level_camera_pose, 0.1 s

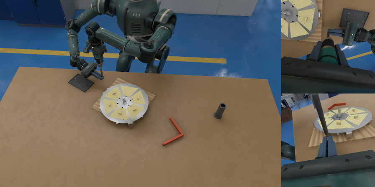R -250 1102 967, 85 24 -48, -49 -1 -87, 3. L -242 932 960, 0 100 0, -78 0 63, 36. Base. Camera 1173, 0 80 61, 100 0 0
R437775492585524452451499413003 L440733490500600500422500563036 B500500500

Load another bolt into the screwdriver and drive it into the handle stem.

R437775492584524452451499413000 L440732490500600500422500563022
